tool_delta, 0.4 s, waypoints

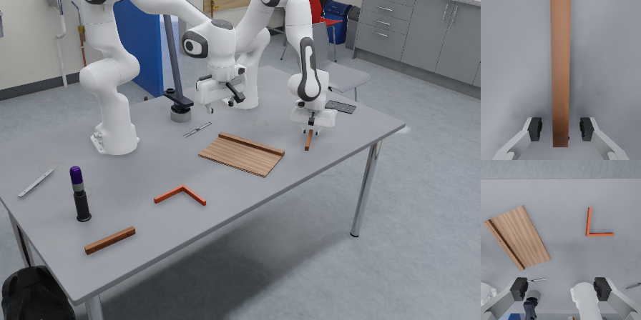R -38 660 1373, 1 100 -1, -75 0 -67, 80. L 365 965 1779, -6 97 -25, -97 0 25, 46. Camera 986, 2 54 84, 100 -4 0

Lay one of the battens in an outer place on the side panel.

R500500500 L499500503500500500456
